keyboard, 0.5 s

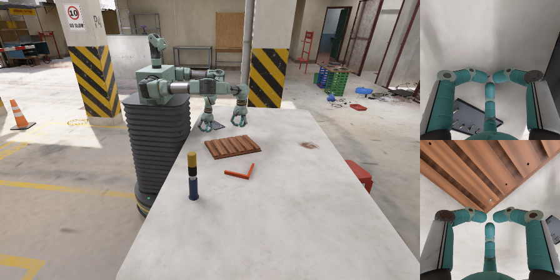R 196 601 1337, 0 100 0, -55 0 83, 13, tips 0 -15 132, 12 7 132, -13 7 133. L -34 694 1450, -13 99 -5, -93 -14 -34, 11, tips 0 14 132, 12 -7 132, -12 -7 132. Base. Camera 702, 0 47 88, 100 0 0

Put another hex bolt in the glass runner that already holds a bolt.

L> a1 f5 x1
